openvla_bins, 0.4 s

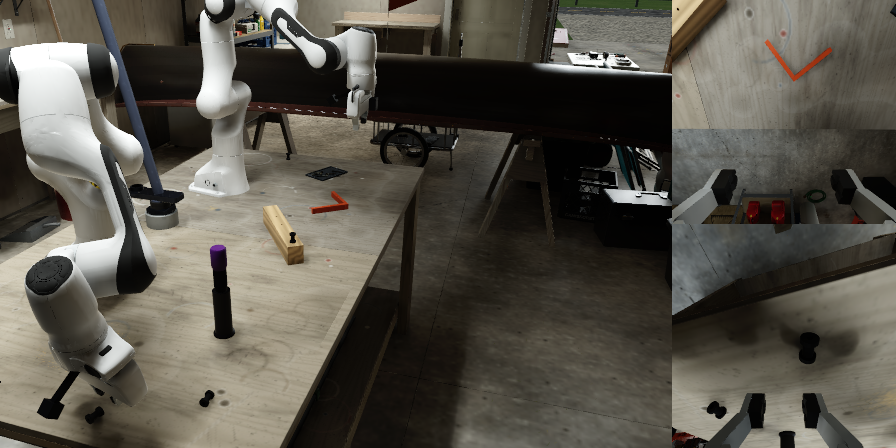R -404 299 1020, 8 81 59, -85 -24 46, 31. L 76 -321 1819, -1 92 40, 29 -38 88, 80. Camera 1511, 2 -92 -40

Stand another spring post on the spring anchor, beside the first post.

100 140 122 128 128 121 99 128 128 128 128 128 128 255
